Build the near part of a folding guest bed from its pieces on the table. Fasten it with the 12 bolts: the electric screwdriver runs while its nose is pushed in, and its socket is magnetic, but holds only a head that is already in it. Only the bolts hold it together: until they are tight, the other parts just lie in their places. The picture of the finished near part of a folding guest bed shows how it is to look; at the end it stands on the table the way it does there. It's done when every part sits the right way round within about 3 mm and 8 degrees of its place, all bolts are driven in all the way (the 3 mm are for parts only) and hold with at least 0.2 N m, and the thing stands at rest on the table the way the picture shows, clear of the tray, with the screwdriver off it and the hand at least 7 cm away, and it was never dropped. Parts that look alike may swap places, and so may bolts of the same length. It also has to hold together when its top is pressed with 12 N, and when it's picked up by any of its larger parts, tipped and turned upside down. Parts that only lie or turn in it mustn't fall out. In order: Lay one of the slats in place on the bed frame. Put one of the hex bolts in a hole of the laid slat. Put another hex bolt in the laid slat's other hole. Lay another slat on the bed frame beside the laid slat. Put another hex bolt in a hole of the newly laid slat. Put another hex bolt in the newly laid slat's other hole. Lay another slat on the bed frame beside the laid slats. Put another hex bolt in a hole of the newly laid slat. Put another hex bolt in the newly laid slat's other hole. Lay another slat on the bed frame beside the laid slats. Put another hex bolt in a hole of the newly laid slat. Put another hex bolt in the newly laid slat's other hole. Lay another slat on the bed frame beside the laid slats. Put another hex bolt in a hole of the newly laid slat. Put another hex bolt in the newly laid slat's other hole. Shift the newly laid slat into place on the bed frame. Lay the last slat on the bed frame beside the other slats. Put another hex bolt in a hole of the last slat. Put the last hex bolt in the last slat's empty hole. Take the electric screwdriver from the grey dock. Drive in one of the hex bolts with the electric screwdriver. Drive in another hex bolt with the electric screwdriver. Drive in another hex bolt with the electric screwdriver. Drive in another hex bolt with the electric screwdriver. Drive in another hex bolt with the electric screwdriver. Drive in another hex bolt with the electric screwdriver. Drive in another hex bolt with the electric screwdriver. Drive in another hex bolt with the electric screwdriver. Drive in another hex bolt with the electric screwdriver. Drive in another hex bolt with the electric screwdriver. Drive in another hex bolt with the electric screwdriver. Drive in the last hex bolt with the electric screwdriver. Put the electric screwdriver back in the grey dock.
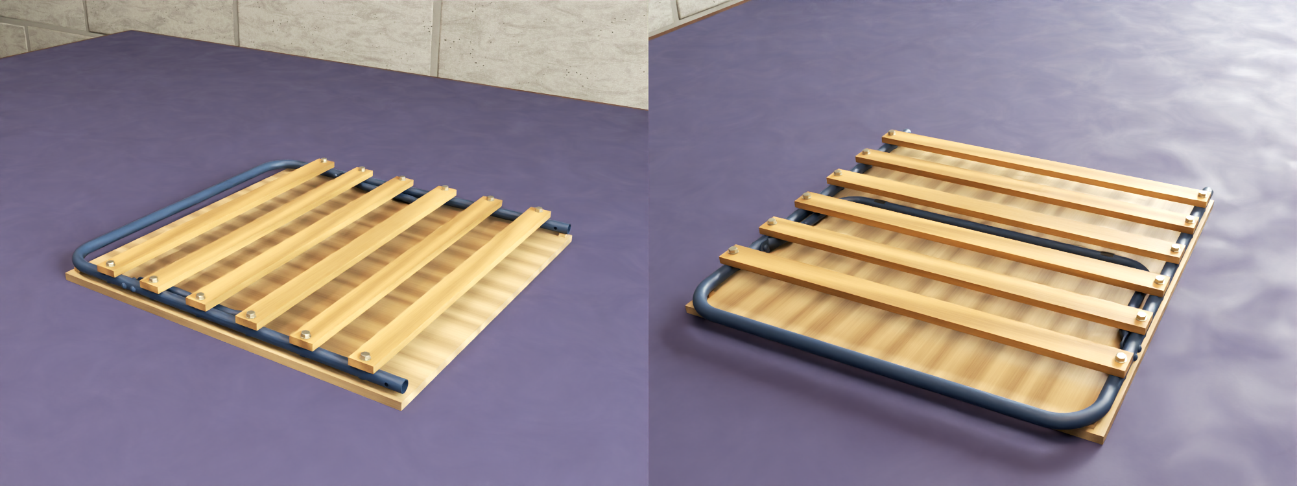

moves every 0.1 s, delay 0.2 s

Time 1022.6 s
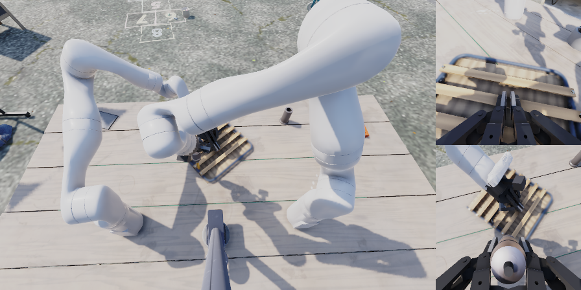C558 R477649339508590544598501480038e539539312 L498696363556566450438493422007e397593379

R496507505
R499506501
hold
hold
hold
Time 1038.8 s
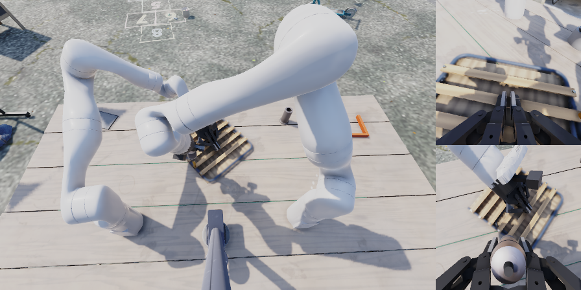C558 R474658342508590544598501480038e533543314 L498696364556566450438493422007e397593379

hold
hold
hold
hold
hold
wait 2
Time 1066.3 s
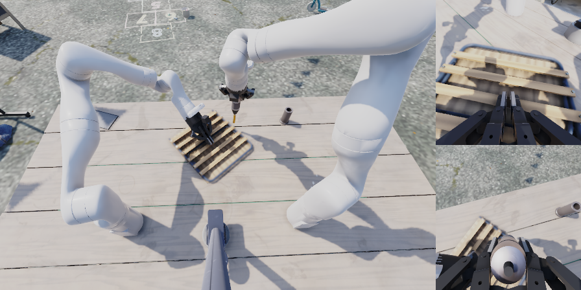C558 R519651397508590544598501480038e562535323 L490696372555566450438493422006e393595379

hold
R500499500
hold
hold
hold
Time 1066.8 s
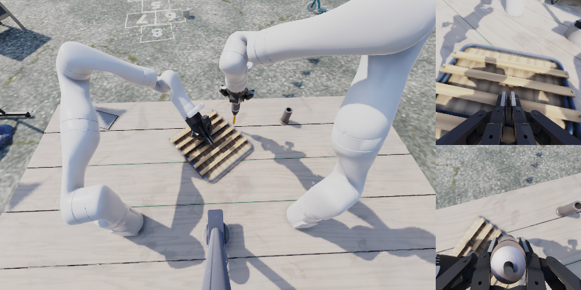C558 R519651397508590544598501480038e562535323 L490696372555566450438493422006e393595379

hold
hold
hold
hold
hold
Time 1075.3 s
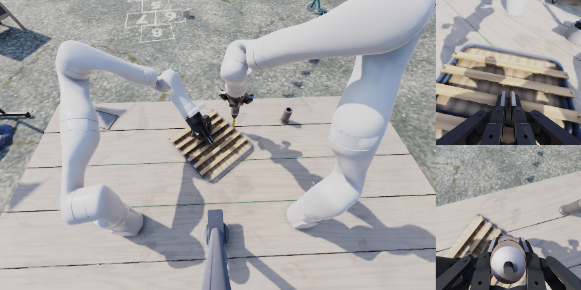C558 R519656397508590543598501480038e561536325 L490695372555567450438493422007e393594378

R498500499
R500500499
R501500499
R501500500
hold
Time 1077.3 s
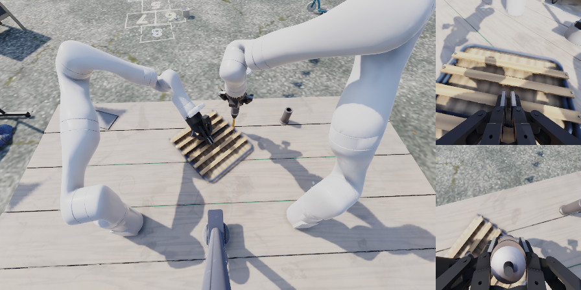C558 R519657397508590544598501480038e560536325 L490695372555567450438493422007e393594378

R500505500
hold
R500504501
hold
R500504500
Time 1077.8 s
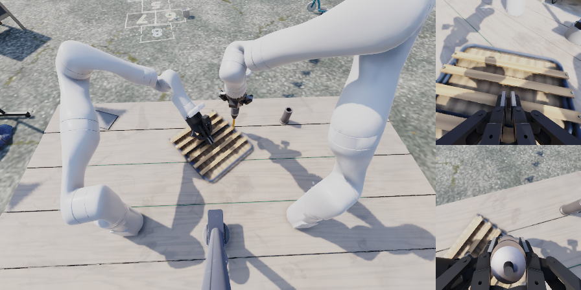C558 R518657397508590544598501480038e560536325 L490695372555567450438493422007e393594378

hold
hold
hold
hold
R500504500
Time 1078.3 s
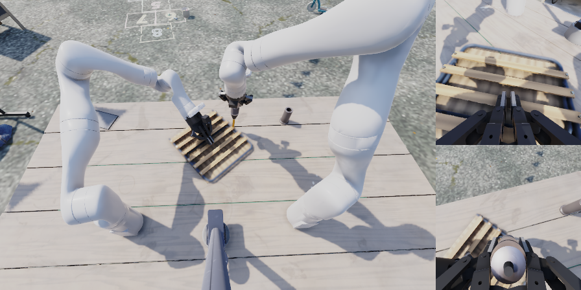C558 R518657397508590544598501480038e560536325 L490695372555567450438493422007e393594378

hold
L500501500
R500504500 L500502500
L499504500
L499505500
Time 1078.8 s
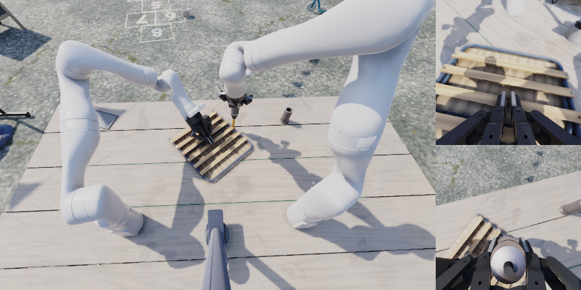C558 R518657397508590544598500480038e560536325 L490696372555567450438493422007e394595378

R500504500 L499506500
hold
hold
R501504501
hold
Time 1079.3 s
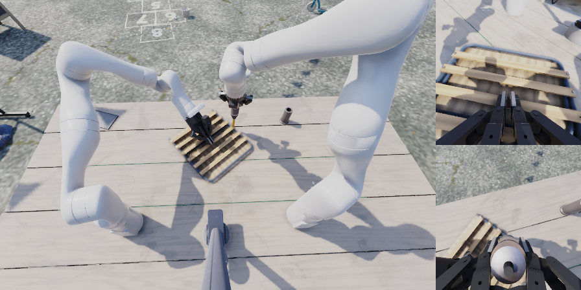C558 R518658397508590544598500480038e560536325 L490696372555566450438493422006e393595379

R501504500
hold
hold
hold
R500504500
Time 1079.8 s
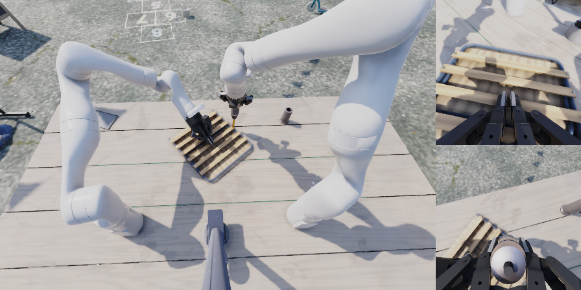C558 R519658397508590544598501480038e560536325 L490696372555566450438493422006e393595379

R500504500
hold
R500504500
R500505500
hold
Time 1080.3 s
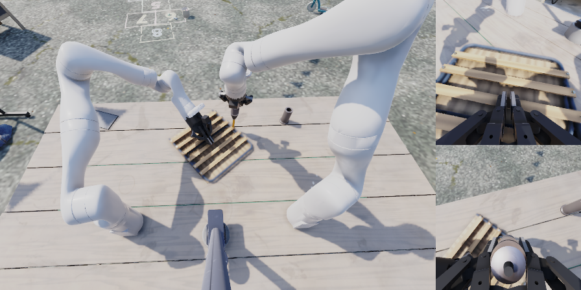C558 R518658397508590544598501480038e560536325 L490696372555566450438493422006e393595379

hold
hold
hold
hold
hold
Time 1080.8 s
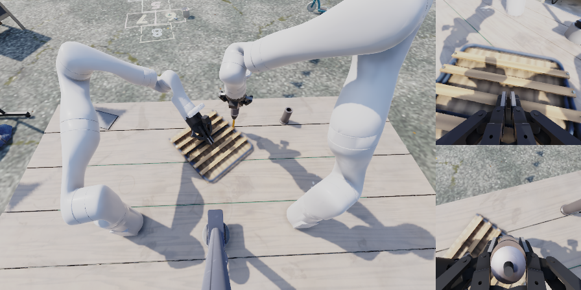C558 R518658397508590544598501480038e559537326 L490696372555566450438493422006e393595379

hold
hold
R500504500
hold
hold
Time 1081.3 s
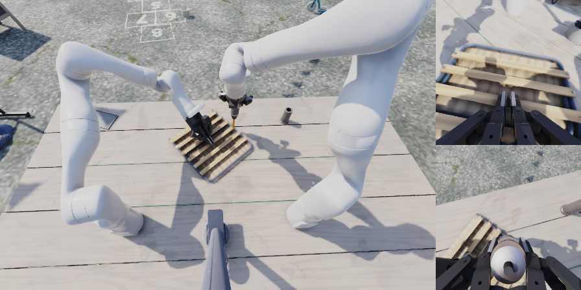C558 R518658397508590544598501480038e559537326 L490696372555566450438493422006e393595379

hold
hold
hold
hold
hold
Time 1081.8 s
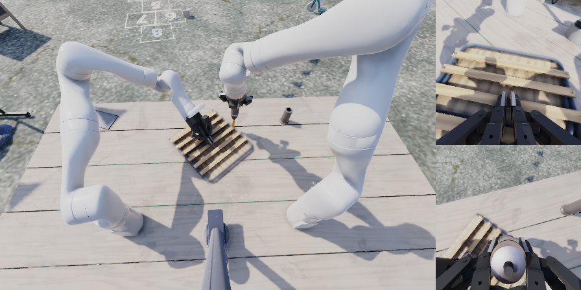C558 R518658397508590544598501481038e560537326 L490696372555566450438493422006e393595379

R500504500
hold
hold
hold
hold
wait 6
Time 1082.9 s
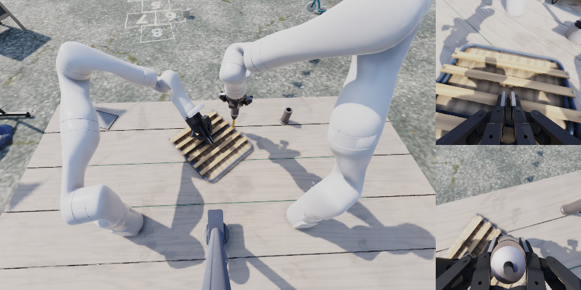C558 R518658397508590544598501480038e559537326 L490696372555566450438493422006e393595379

hold
hold
hold
hold
hold
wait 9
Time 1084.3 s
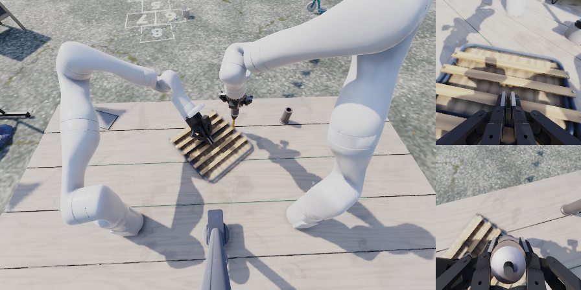C558 R518658397508590544598501480038e559537326 L490696372555566450438493422006e393595379

hold
hold
hold
hold
hold
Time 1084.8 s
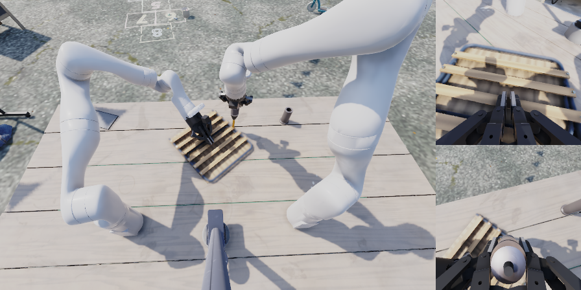C558 R518658397508590544598501480038e559537326 L490696372555566450438493422006e393595379

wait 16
R500502500
R500499500
R500496500
R500494500
R500491499 L499504499
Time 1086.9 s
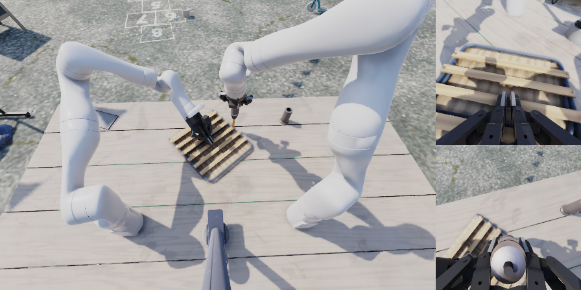C558 R518657397508590544598501480038e560536325 L490696372555566450438493422006e393595379

R500485498500501500500 L500501499
R499480488500502500500 L499498500
R498481474500504500500 L497496502
R494480461500506500500 L493495508
R492484453500508500500 L488496515
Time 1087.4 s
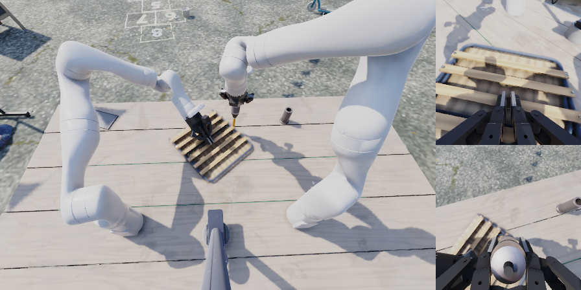C558 R518651391509589544597502478038e563534319 L490695372555567450438493422007e393594378

R488487450500509500500 L485498517
R481490451500510500500 L486502516
R475493454499511499500 L490504511
R468496456499512499500 L494504506
R462499460499512499500e464509503 L498504502
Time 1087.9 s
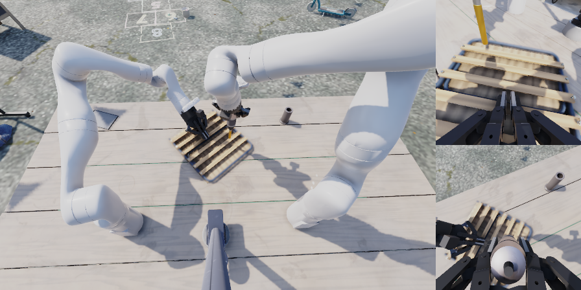C558 R510645367516589542592502462038e561532311 L484695379555567450438493422007e390596378

R456499467500512500500 L500504500
R452502476500512499500 L500504500
R448504484500511500500 L499505500
R448507491500509500500
R451507497500508500500 L499506500
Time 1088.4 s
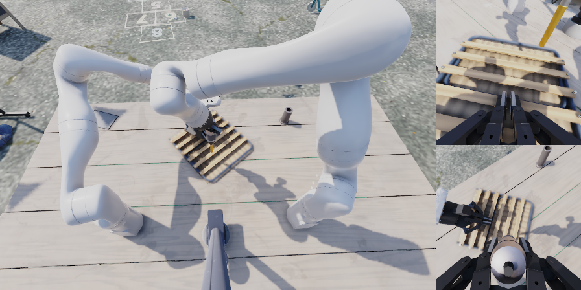C558 R487645352525590537582501443038e539540314 L483696380555567450438493422006e390597379

R457507499500507500500
R467507501500505500500
R479508501501503501500
R490509501
R497507501
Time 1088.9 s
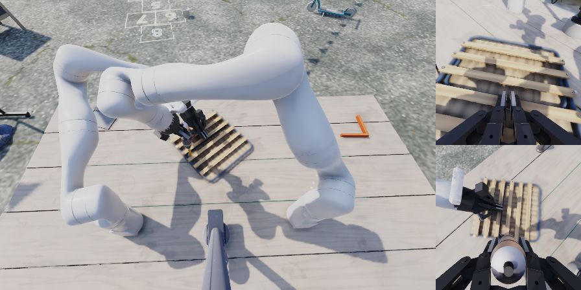C558 R468649351529589534575501434038e520552318 L483696380555566450438493422006e390597379

R499503501500500500500
hold
hold
hold
hold
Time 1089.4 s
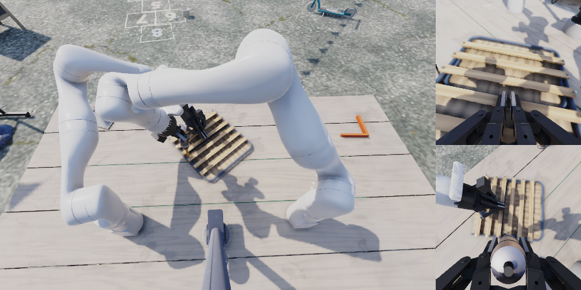C558 R467651351529589534575501434038e518553318 L483696380555566450438493422006e390598379

hold
hold
hold
hold
hold
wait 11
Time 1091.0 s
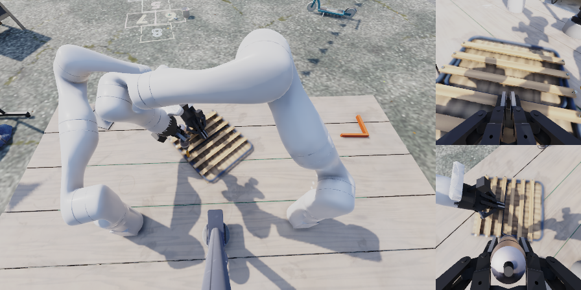C558 R467651351529589534575501434038e518553318 L483696380556566450438493422006e390598379

hold
hold
hold
hold
hold
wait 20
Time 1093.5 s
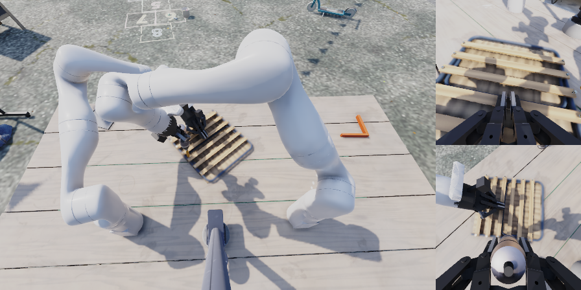C558 R467651351529589534575501434038e518553318 L483696380556566450438493422006e390598379

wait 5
R500500499
R498503498
R497506496
R498508497
R500506498
R501504500
R501502500
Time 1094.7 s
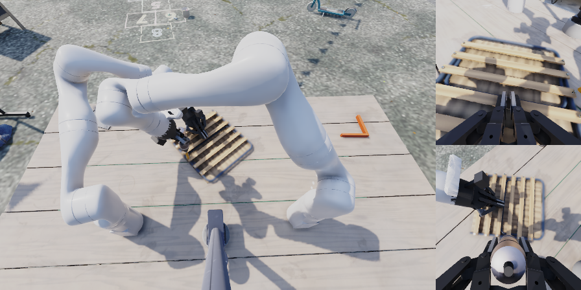C558 R466654350529589534575501434038e517554318 L483696380556566450438493422006e390598379

R501501501
R501501500
R500500500
R499500500
R498501500
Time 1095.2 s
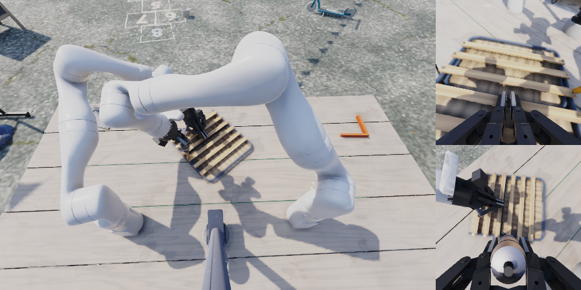C558 R467656350529589534575501434038e517554318 L483696380556566450438493422006e390598379

R498502500
R498503499
R499504499
R500504499
R501505500
